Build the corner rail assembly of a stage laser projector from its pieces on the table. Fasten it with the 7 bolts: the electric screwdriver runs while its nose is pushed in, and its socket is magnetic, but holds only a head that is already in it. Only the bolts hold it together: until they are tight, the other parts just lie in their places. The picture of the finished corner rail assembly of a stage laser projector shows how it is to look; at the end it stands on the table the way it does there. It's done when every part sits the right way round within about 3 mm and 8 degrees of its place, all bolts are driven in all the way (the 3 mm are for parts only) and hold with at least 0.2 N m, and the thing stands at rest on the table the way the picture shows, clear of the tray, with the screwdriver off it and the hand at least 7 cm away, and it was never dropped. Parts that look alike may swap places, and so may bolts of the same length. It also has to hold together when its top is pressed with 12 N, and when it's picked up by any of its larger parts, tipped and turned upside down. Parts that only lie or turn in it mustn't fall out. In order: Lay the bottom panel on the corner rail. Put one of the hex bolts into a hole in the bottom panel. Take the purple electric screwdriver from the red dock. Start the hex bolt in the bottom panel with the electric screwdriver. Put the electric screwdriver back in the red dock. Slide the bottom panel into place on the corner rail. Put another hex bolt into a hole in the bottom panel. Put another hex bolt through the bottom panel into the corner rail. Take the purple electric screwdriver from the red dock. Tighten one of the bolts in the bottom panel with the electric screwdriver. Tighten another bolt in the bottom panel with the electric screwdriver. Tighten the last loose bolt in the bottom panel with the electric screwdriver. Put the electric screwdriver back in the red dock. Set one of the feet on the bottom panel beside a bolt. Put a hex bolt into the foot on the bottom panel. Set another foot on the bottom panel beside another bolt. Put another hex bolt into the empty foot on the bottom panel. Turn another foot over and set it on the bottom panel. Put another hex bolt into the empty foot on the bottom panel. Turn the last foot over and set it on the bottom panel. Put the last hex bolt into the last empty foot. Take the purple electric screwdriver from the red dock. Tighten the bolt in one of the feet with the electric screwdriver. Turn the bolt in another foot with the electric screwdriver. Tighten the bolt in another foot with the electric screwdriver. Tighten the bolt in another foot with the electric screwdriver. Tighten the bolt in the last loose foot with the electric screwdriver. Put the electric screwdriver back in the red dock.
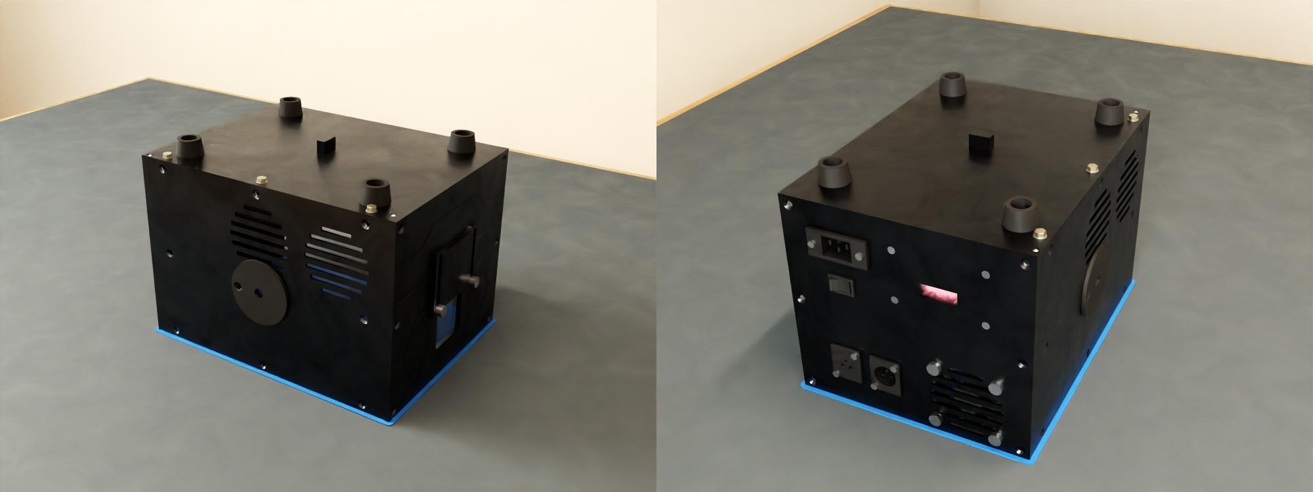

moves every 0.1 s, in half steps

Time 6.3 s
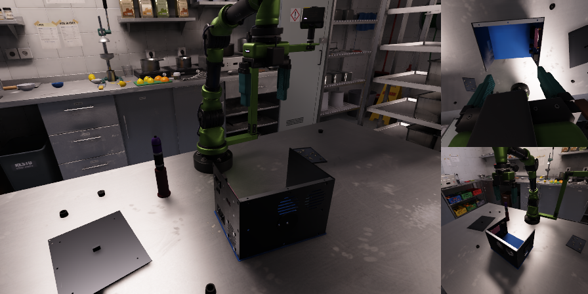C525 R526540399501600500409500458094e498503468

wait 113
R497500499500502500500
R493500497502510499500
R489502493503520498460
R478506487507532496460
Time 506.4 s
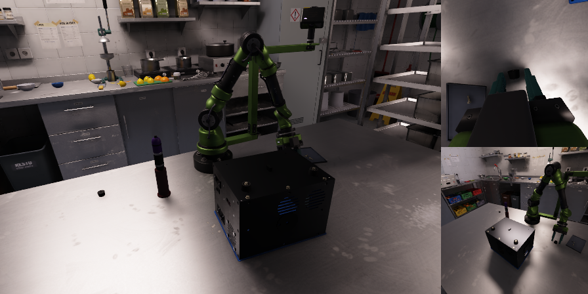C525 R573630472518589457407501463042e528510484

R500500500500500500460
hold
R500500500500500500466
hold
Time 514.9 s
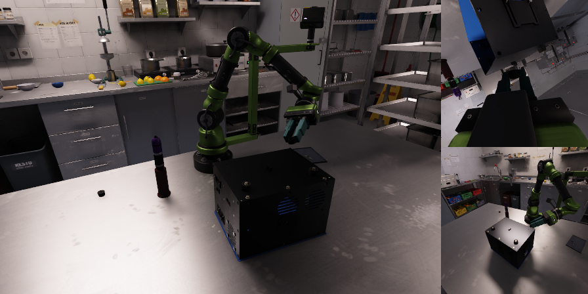C525 R552576422452543424575475439023e517506479

R483514475510490543500
R489514481507492531500
R492512486505496520500
R496508493503498510500
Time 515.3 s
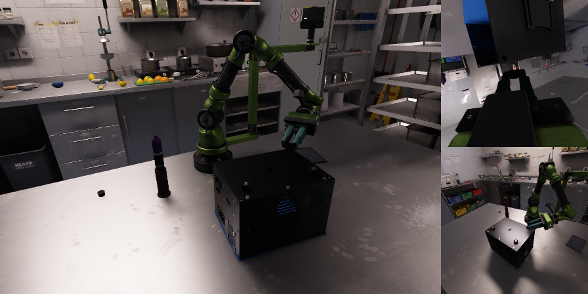C525 R549579418446535423581499442023e522508477

R498504497
R500502500501500502500
hold
R500500500
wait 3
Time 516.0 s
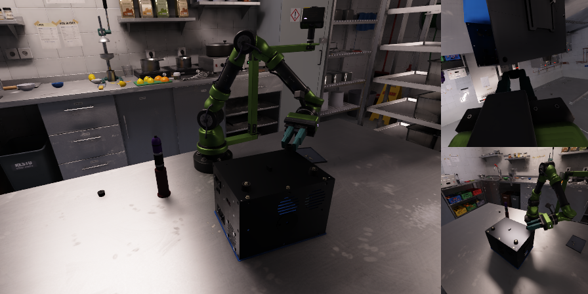C525 R549579418446535423582500442023e523509476

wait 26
R500502500
R500506500
R499514498
R497518499
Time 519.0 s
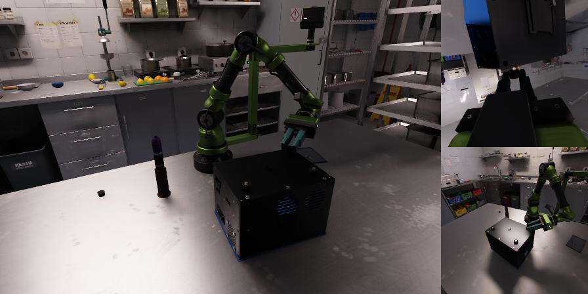C525 R549581418446535423582500442023e524509476

R500516500
R500512500
R500508500
R500506500
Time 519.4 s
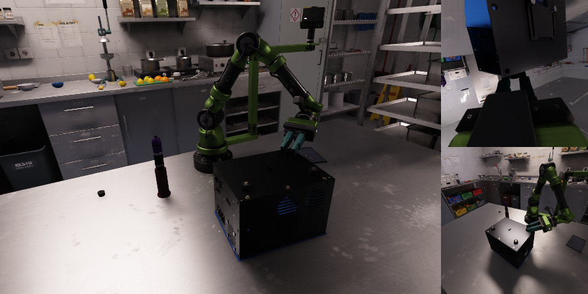C525 R548584418446535423581500442023e525510475

hold
R500506500
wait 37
R500506500502498499515
hold
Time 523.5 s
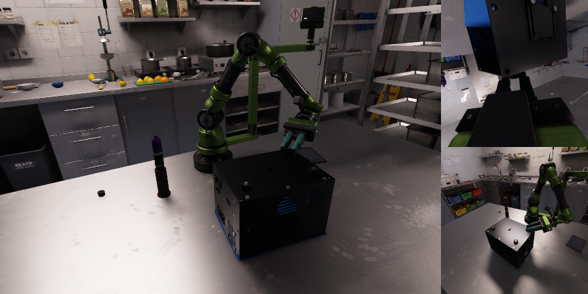C525 R548584418446534423582499442023e525510475

hold
hold
R497506502
hold
hold
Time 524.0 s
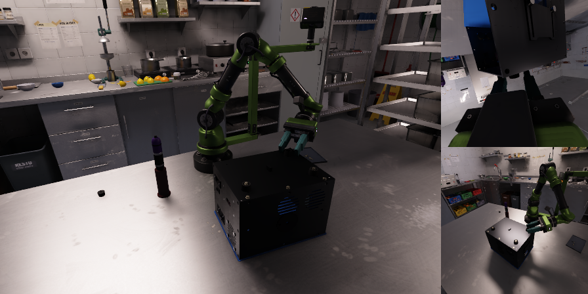C525 R549584418446534423582500443038e525510475

R498504501
R501502502
R502496503503500501500
R506490506507496503500
R514484512511490507500
R525484522519482512500
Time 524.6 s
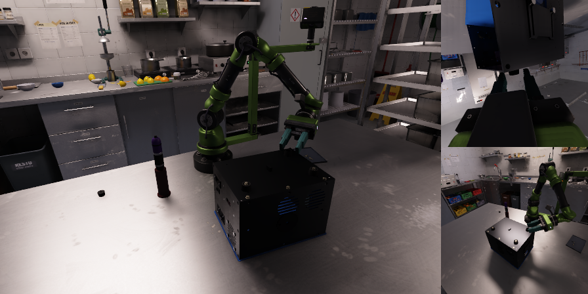C525 R550582419448536423584505446038e524509476

R538492531525474518500
R546502537531468521500
R550510547535462523500
R551516553538460524500
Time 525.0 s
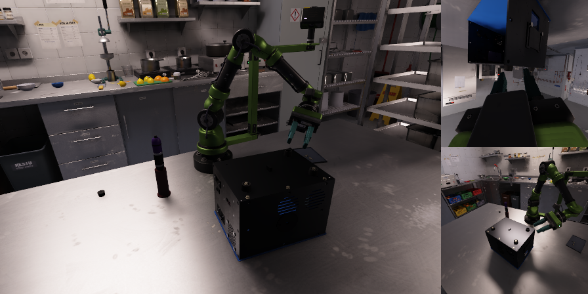C525 R558581426458544421590524465038e521507479

R550522556538458524500
R551526558538458524500
R551528560539456521500
R548530564539456518500
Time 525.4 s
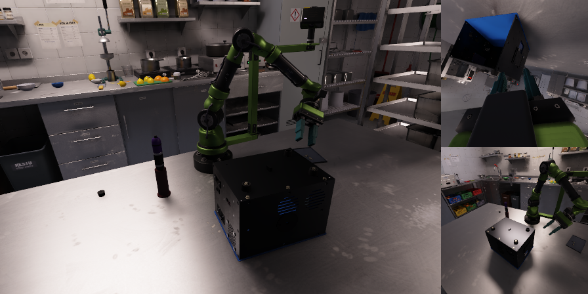C525 R570587440474562425588547508038e521507481

R547532565538454517500
R546536568538454517500
R545536571536454513500
R544536572535454511500
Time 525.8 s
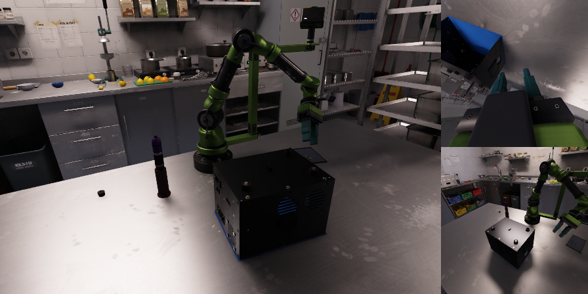C525 R578593453487576436574550545038e521507481

R540538574536452509500
R539540577536450506500
R539542579536450502500
R540544581535452500500e512510477
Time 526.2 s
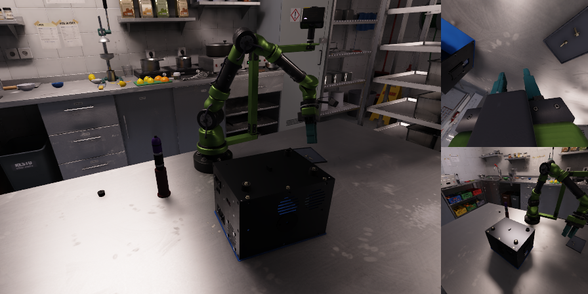C525 R588602471504591459545535582038e522508479

R536546583533452496500
R533546581531452493500
R529548578530456491500
R526546571527460491500
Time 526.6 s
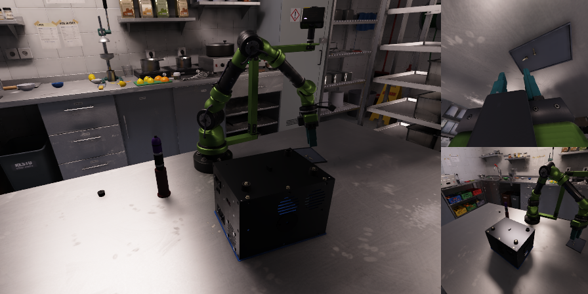C525 R595612488517597484514514598038e526511474

R519542559522468489500
R514534543515478491500
R509524527510486494500
R505514516505492497500
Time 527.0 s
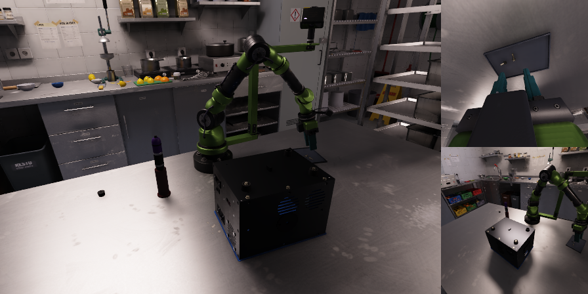C525 R598620498524597500496501600038e531515470

R501506506502496499500
R501502502
R500502500
hold
hold
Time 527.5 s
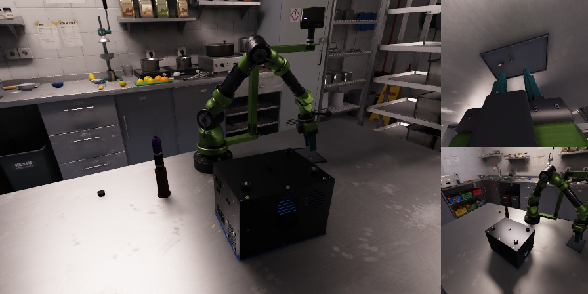C525 R598621499524597501494500600038e531515470

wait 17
R500500500500500500474
hold
R500504500
R500512500
R499520498
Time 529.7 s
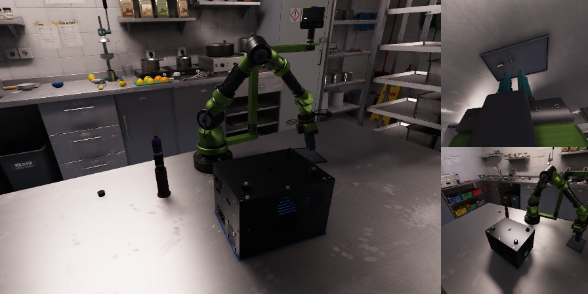C525 R598622499524597501495501600012e532516470

R499524498
R501524497
R501522497
R500520500
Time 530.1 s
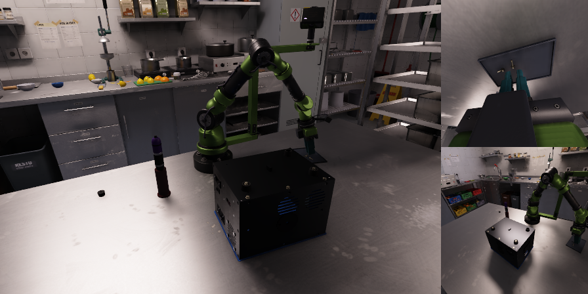C525 R598627499524597501495501600012e535518470

R500516500
R501512497
R502510499
R500508500
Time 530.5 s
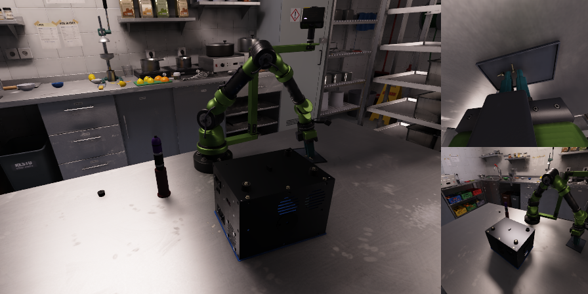C525 R598630499524597501495501600012e537519470

R500504500
hold
R499504498
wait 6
R497502499
R497500499
hold
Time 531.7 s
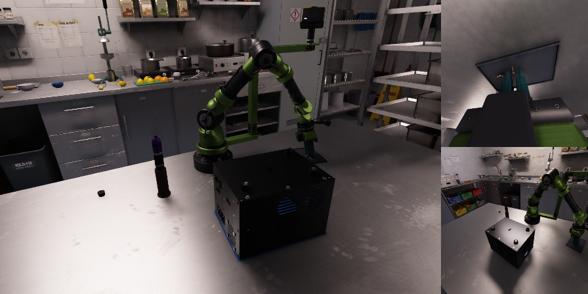C525 R598630499524597501494500600012e537519470

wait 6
R502500499
hold
hold
hold
hold
hold
R500500500500500500497
R500500500500500500508
hold
hold
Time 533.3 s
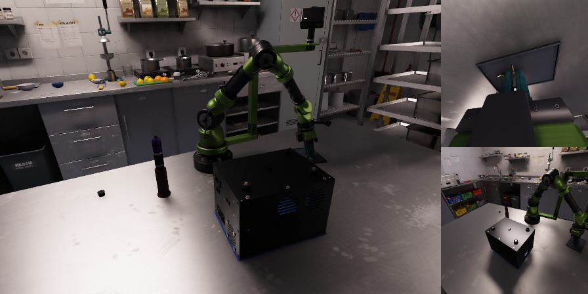C525 R598630498524597501495500600008e537519470

R500500500500500500497
hold
R500500500500500500497
hold
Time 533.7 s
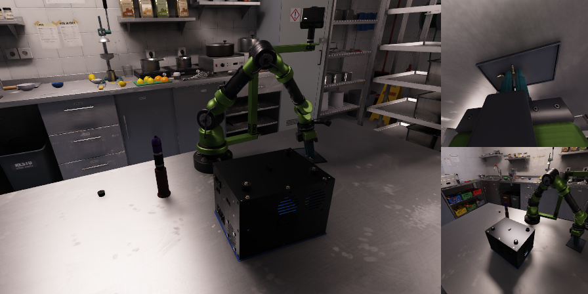C525 R598630498524597501495500600009e537519470

hold
hold
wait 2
R500500500500500500496
R500500500500500500497
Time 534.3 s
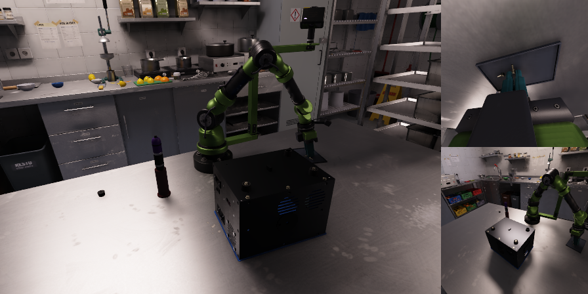C525 R598630498524597501495501600007e537519470

hold
hold
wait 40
R500496500
R499490498500502500500
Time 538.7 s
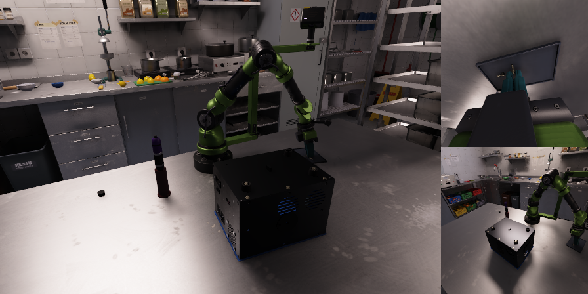C525 R598629498524597501495501600007e537519470

R498482492498504501500
R494474478493508504500
R491464461485516507500
R486460443479526508500
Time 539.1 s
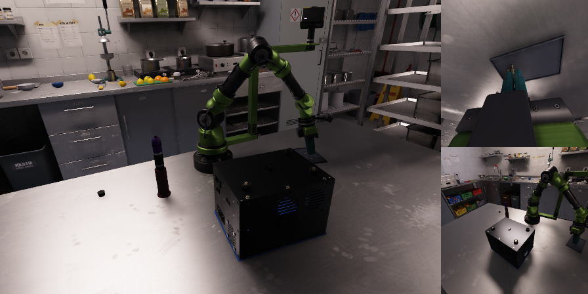C525 R597623492521597492504508600007e533516471

R483458426473532509500
R479460412466538509500
R476460407462542507500
R473460406462544502500
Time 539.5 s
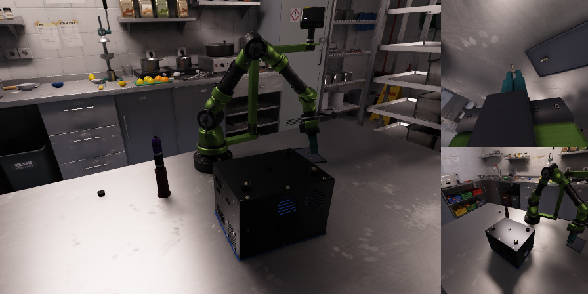C525 R593616476511594468526529592007e529512476

R472458407461544501500
R471458410460544499500
R472454412457542495500
R470452415457540491500
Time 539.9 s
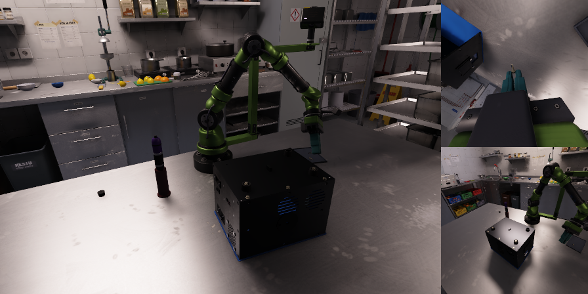C525 R586605455496578438556553563007e529511480

R470450420455540488500
R468450424456540485500
R465448427455538483500
R463446431454536481500
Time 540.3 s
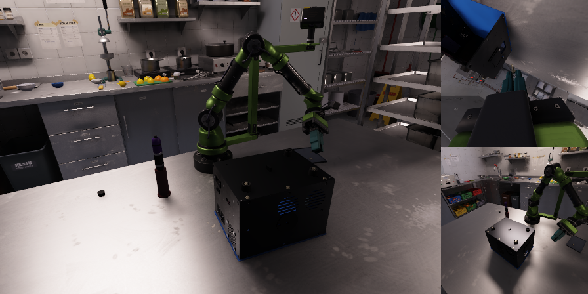C525 R580594438484556419577559525007e530511482

R464448437454534479500e509506495
R463448443452532475500
R462450446451530473500
R461452451453528472500
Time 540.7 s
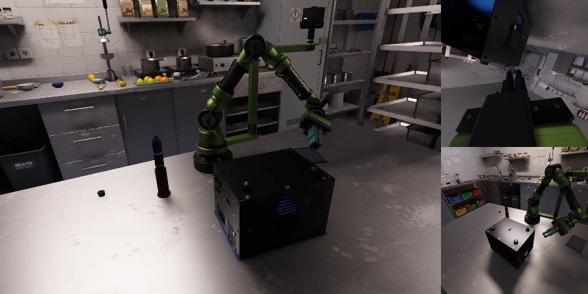C525 R573584427473533410588548491007e531512482

R457454456453526472500
R453458461452524471500e507506489
R454464467455520471500e505508478
R457472472461518474500
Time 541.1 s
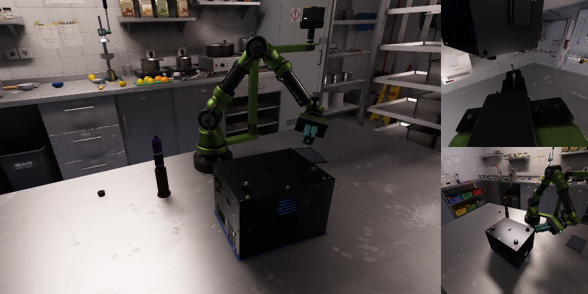C525 R563575419462509408591520464007e533514480

R463480481466514479500
R471488487476508484500
R481494493485504490500
hold
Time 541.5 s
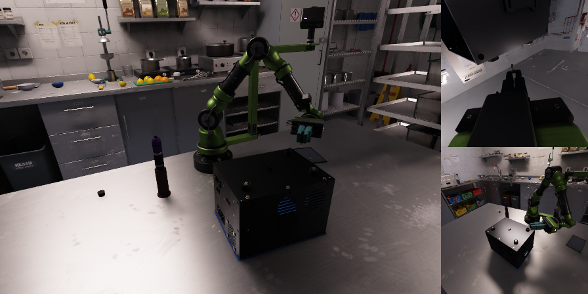C525 R557572415456498410590500456007e534514479

R497500499497502499500
hold
hold
R500500500
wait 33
R498500501
R496500500
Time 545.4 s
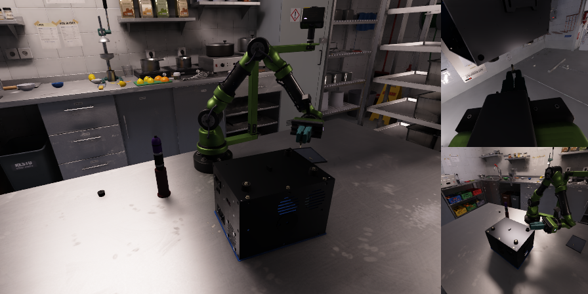C525 R556572415455497411589500455007e534515479

R486502504
R472504508
R466506509
R467508508
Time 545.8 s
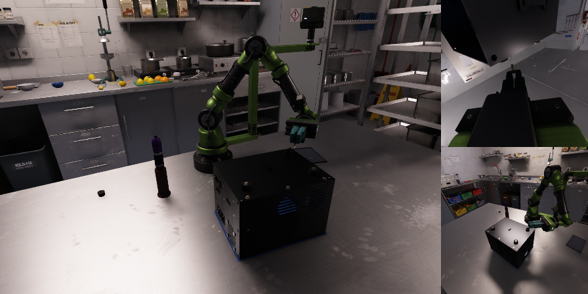C525 R552573416455497411589500455007e532513479

R477512505
R488516503
R496518500
R500516500
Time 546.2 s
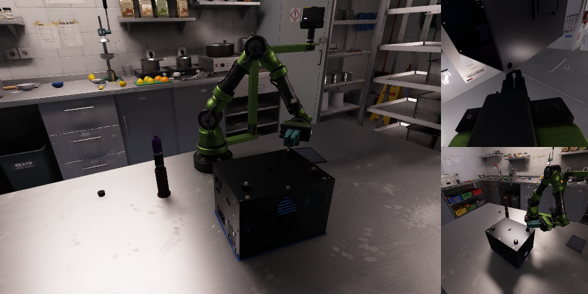C525 R548576417455497411589500455007e532513479

R500512500
R500510500
R500508500
hold
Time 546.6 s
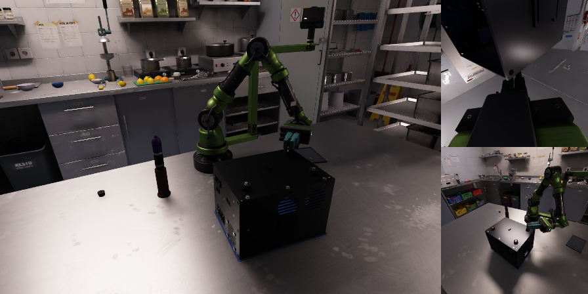C525 R548578417455497411589499455007e534515478

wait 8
R502502499
hold
hold
R503502501
R501502502
hold
R499502503
R497502502
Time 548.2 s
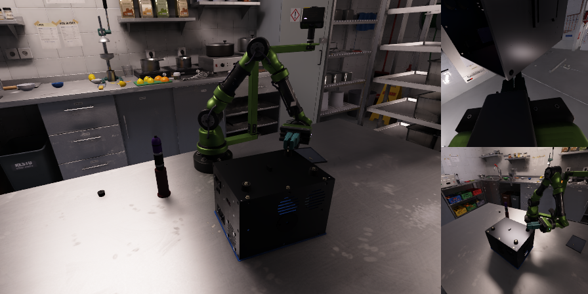C525 R548578417455497411589499455007e534515478

R496502500
R498502497
hold
R501502495
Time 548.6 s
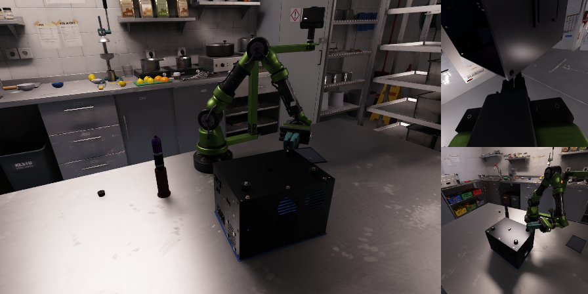C525 R548578417455497411589499455007e533514478

R504502495
R505502497
R505502501
R503500505
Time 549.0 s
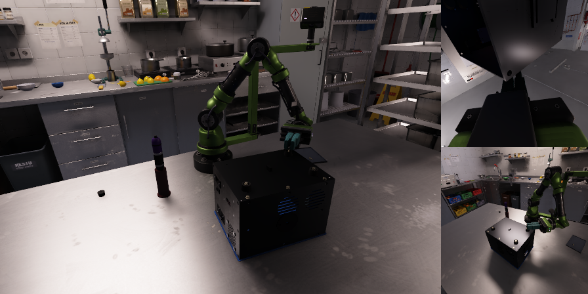C525 R549578417454497411589500454007e534515478

R501502509
R497502507
R495502503
R493502500
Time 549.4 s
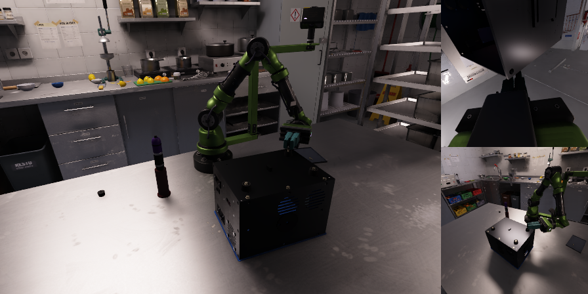C525 R548578418455497411589499455007e534515479

R493502497
R497502495
R499502494
R501502495
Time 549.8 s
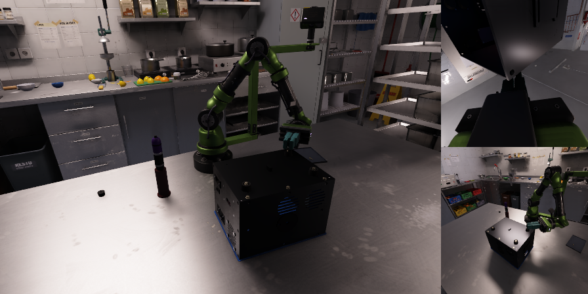C525 R548578417455497411589499455007e533514479

R503500498
hold
R501502502
hold
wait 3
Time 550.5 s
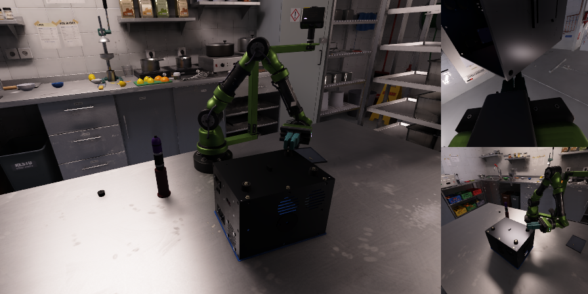C525 R548578417455497411589499455007e534515478

Re516502561
hold
hold
hold
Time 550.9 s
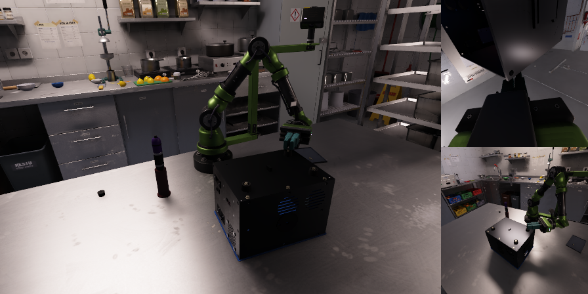C525 R548579417455497411589500455007e536515486

R498500501
R498502501
R499502498
hold
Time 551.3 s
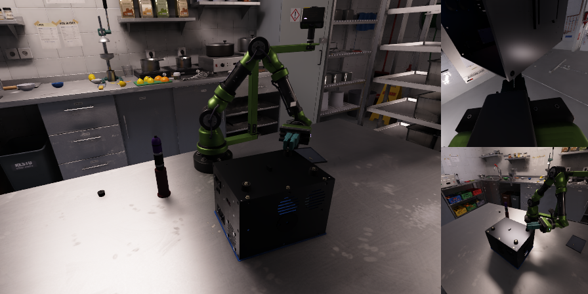C525 R548579417455497411589500455007e536515486

R501502497
R503502498
R504502500
R504500502
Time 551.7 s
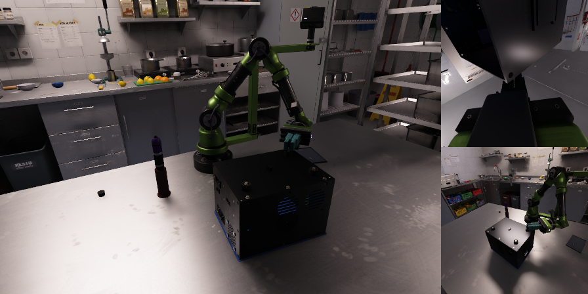C525 R549579417455497411589500455007e536516486

R502500503
R500502504
R498502504
R495502503
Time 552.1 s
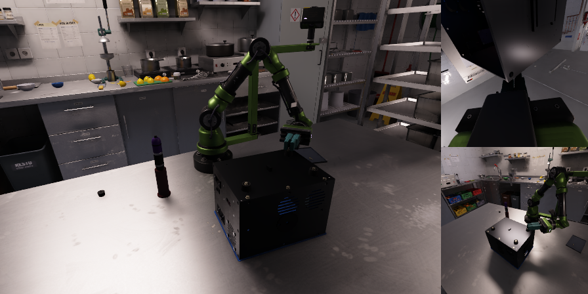C525 R549579418455497411589500455007e536516486

R494502501
R493502497
R497504495
R500502493
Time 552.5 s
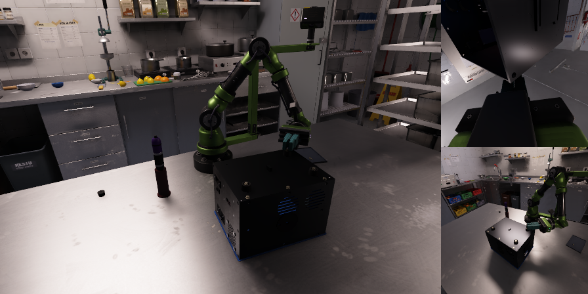C525 R548579417455497411589499455007e536515486

R503502493
R506502494
R506502499
R507502503
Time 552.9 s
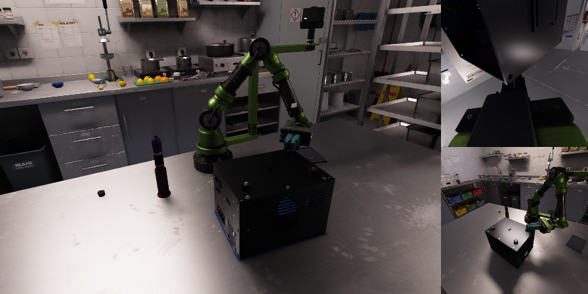C525 R549579416455497411589500455007e537516486

R504502507
R501502509
R497502507
R495502503
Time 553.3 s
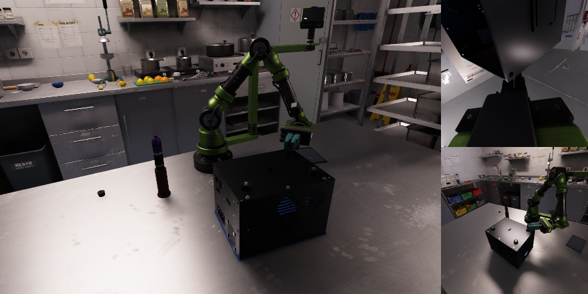C525 R549579418455497411589499455007e537516486

R495502499
hold
R498502497
R501502497
